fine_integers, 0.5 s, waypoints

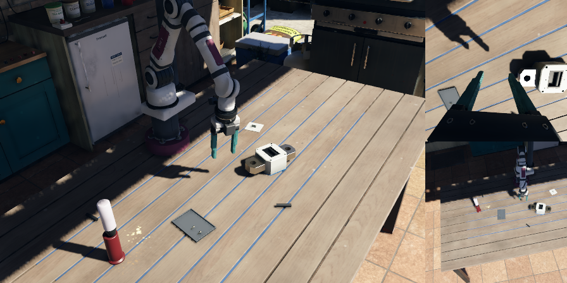R 308 -51 109, -11 3 -99, 50 87 -3, 57. Camera 943 -900 860, -52 65 -56, 80 60 -4
30767,-5143,10928,-7815,-29218,-31,5713

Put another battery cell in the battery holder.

27270,-10930,10930,-16186,-24943,334,5985
